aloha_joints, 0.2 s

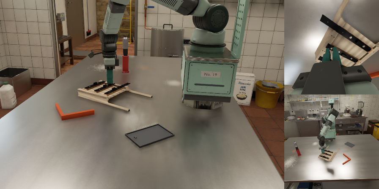R joints -27 63 -41 107 68 39 106, 457 -64 55, -1 0 -100, -28 96 0, 11. Camera 167 1158 469, 9 -93 -36, -99 -11 3
[-0.464, 1.098, -0.715, 1.872, 1.184, 0.681, 1.857, 0.12]

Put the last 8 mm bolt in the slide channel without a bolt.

[-0.523, 1.049, -0.745, 1.895, 1.107, 0.687, 1.826, 0.12]
